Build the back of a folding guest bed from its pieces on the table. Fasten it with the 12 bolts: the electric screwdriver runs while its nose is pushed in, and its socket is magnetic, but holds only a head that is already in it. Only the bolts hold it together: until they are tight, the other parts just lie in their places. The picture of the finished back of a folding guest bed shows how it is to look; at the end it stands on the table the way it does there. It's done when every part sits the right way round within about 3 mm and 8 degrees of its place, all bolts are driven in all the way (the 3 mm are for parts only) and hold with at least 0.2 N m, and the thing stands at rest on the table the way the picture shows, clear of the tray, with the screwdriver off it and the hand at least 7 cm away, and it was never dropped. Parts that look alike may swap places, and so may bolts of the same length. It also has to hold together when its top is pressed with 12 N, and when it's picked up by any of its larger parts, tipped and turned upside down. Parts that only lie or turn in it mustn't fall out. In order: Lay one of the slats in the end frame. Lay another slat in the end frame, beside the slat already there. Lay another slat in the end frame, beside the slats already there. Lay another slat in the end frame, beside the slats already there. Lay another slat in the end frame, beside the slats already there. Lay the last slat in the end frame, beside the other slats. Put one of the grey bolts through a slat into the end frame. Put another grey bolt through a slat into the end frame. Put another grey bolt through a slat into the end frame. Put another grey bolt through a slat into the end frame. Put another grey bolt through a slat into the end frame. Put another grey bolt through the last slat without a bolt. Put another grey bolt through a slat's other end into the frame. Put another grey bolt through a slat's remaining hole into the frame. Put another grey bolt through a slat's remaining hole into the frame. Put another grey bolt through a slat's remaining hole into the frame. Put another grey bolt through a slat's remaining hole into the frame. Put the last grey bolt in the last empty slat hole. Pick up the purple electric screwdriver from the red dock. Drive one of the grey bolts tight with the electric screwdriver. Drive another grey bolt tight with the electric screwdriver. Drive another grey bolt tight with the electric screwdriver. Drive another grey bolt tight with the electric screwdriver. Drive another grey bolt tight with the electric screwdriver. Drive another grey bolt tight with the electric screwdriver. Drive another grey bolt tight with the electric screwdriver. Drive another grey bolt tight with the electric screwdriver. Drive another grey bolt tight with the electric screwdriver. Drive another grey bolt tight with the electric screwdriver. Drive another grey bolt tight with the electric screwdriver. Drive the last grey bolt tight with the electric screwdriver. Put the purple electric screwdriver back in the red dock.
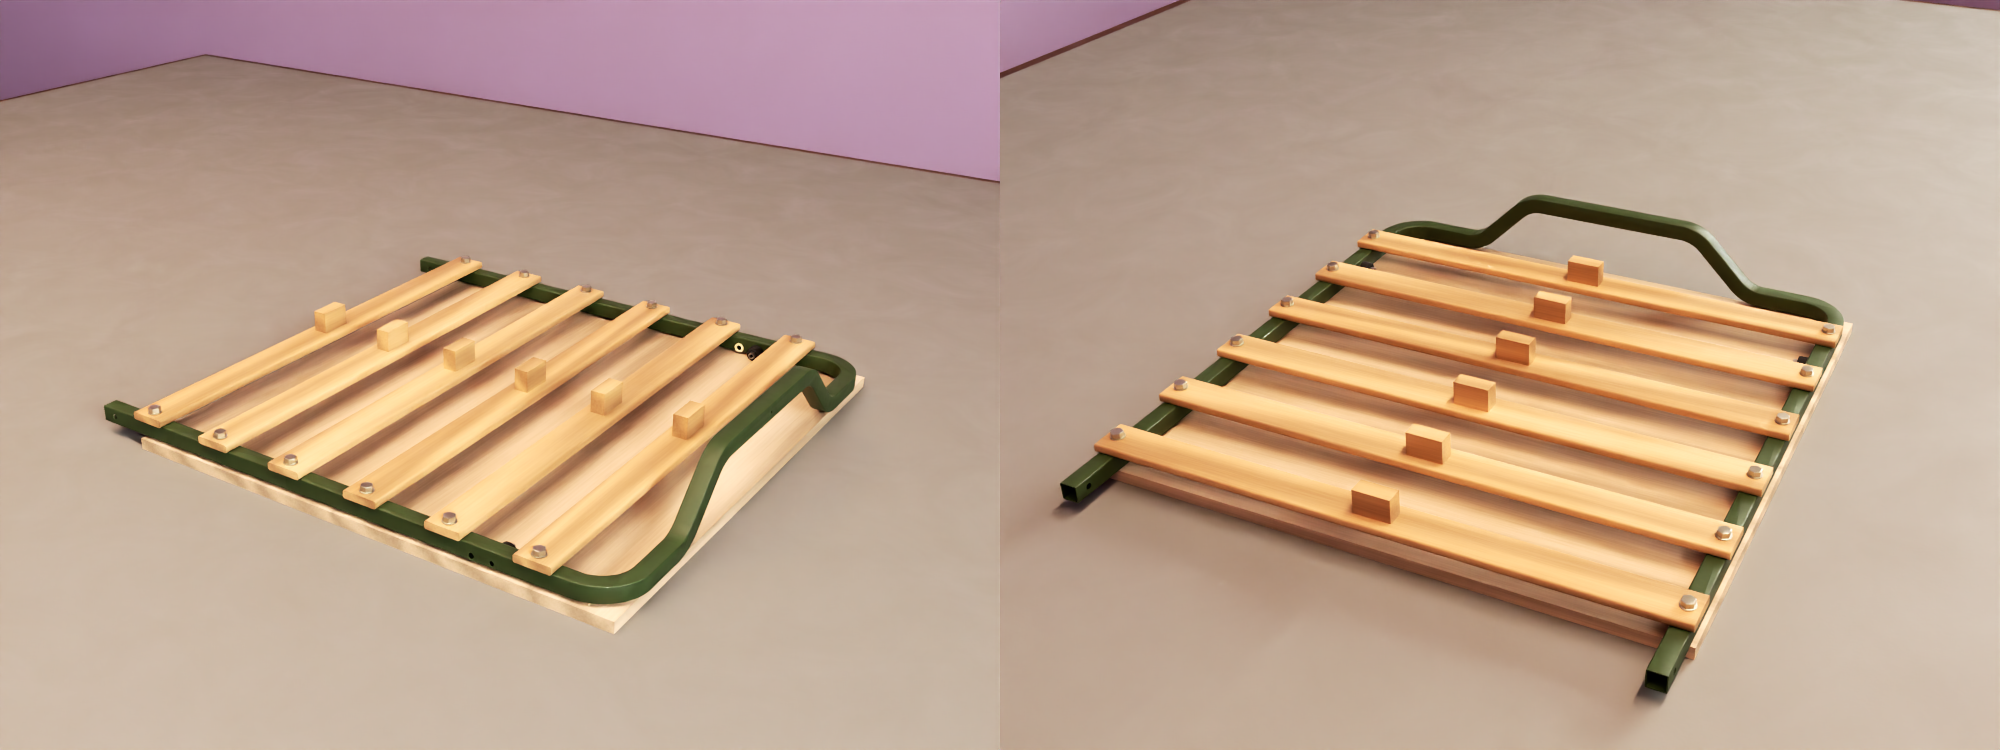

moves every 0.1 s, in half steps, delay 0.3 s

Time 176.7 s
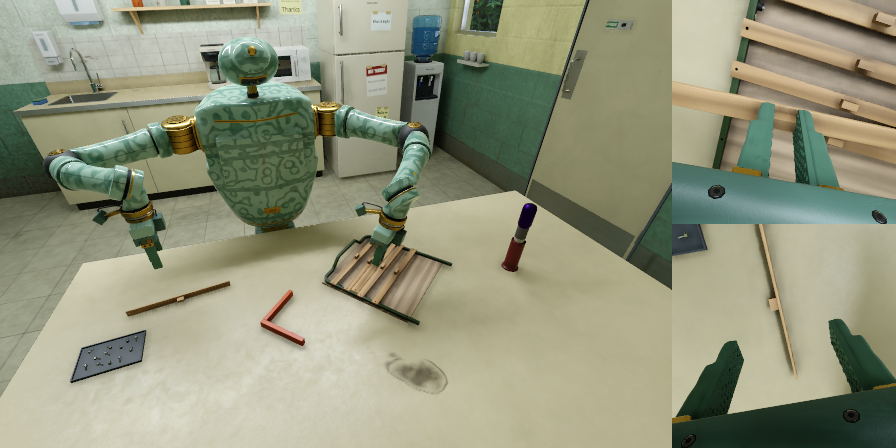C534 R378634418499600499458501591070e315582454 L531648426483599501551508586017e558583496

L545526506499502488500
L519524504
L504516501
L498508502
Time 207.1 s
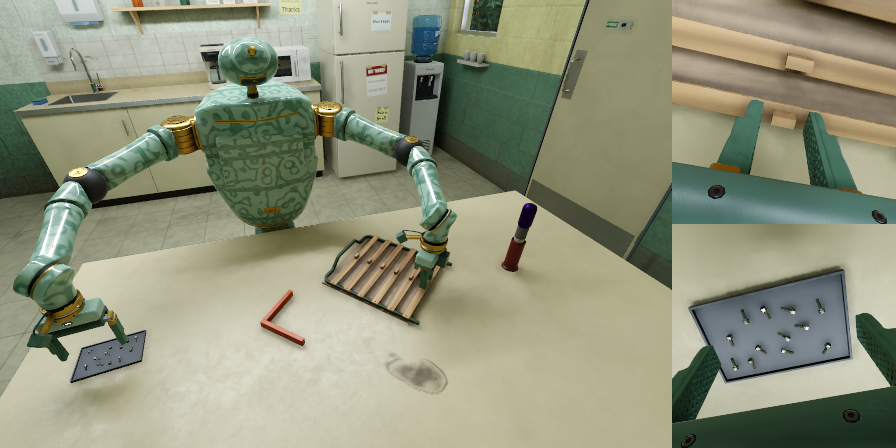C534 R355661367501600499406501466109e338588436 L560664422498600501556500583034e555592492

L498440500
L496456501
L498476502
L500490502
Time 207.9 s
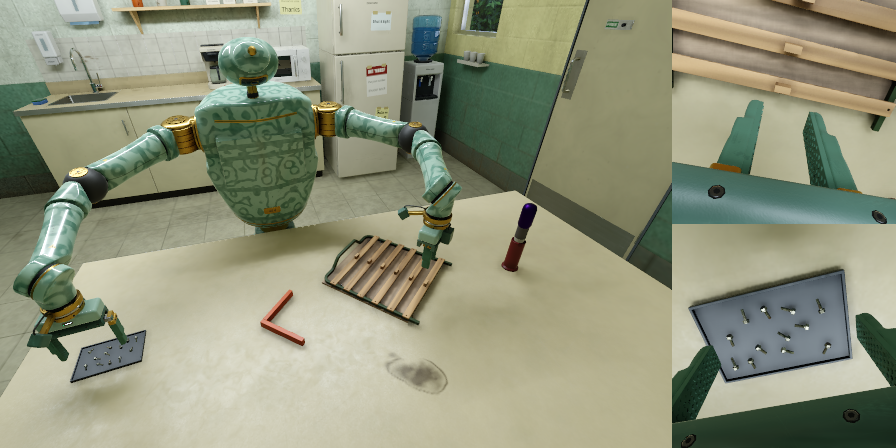C534 R355661368501600499406501466109e338588436 L559647422498600501556500583034e557584494

hold
B500493500
B501480499
B502467499
B502458499
B502455499
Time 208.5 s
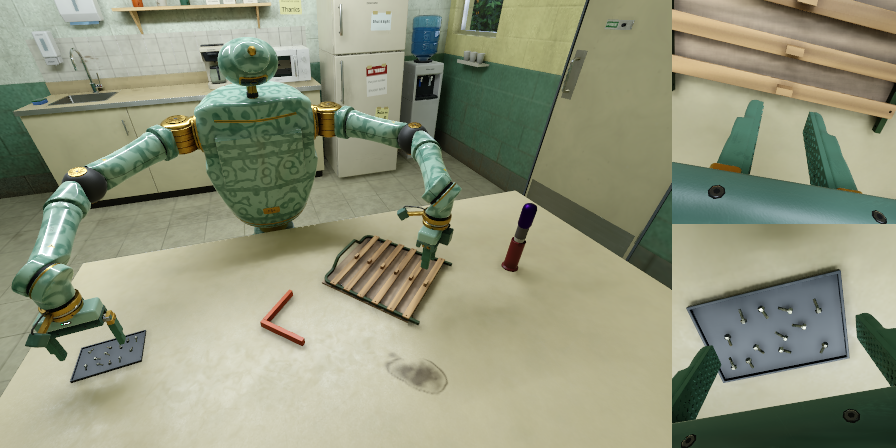C534 R352660367501600499406501466109e334588435 L556647422498600501556501583034e553584493

B502459499
B501470499
B501485500
hold
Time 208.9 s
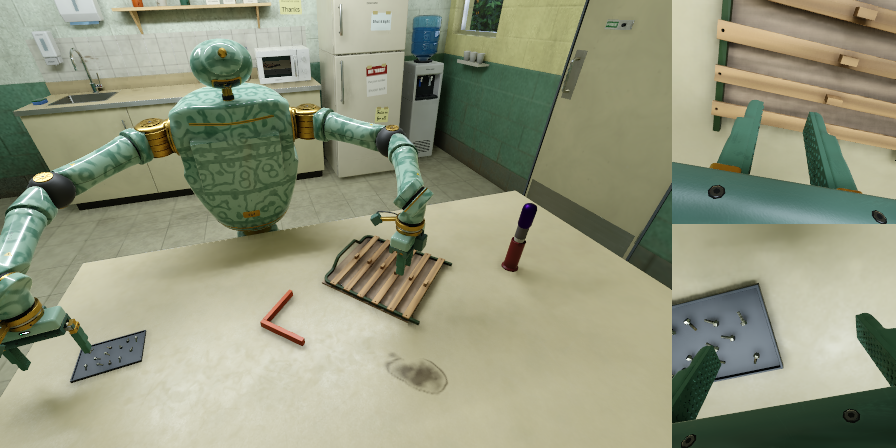C534 R332661361502600499406501466109e316588430 L537647415498600501556500583034e535584486

hold
R500498502
hold
hold
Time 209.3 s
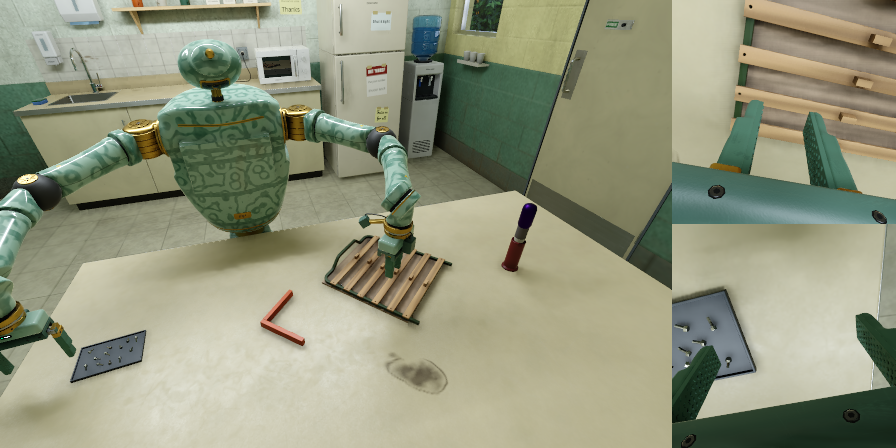C534 R330661360501600499406501466109e313588429 L534647414498600501556500583034e532584485

hold
hold
hold
hold
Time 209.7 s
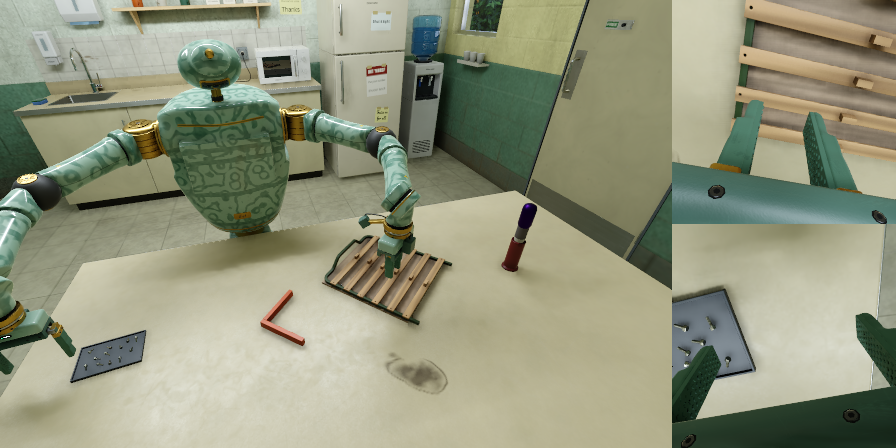C534 R329661360501600499406501466109e312588429 L534647414498600501556500583034e532584485

hold
R503498503500502500460
R511496514505510503460
R525494527512524506460
R546490549523540509460
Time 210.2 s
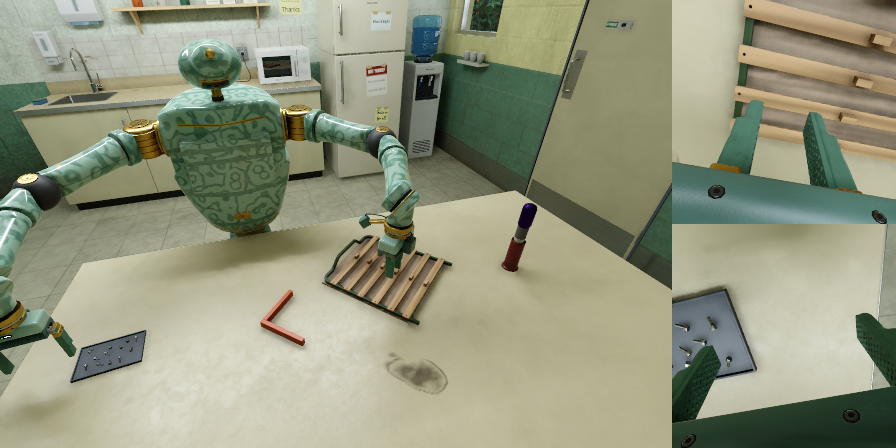C534 R330661360501600499406501467105e312588429 L534647414498600501556500583034e532584485

R555488563528550514460
R550500558525544513474
R537514545520534508500
R520528526512520506500
